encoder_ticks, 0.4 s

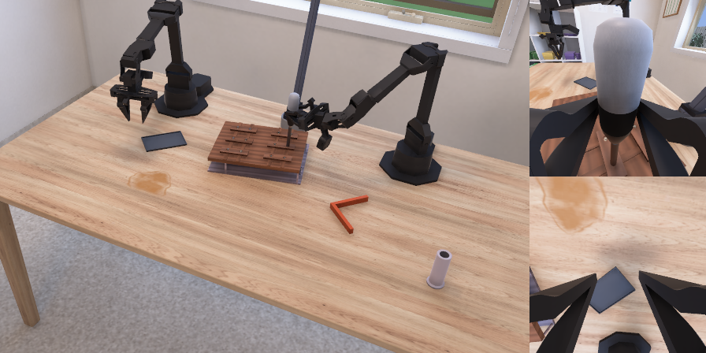R joints 11 8 93 0 79 0, 448 -396 156, 0 0 -100, 19 -98 0, 48. L joints 44 0 129 101 56 51, 231 70 197, -19 -96 -22, -98 20 -1, 36. Camera 1721 614 1085, -74 -31 -59, -42 91 4
2173,2140,3105,2046,2949,2050,48,2553,2044,3510,3194,2687,2634,36

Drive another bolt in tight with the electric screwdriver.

2173,2140,3105,2046,2949,2050,48,2553,2045,3512,3197,2689,2629,26
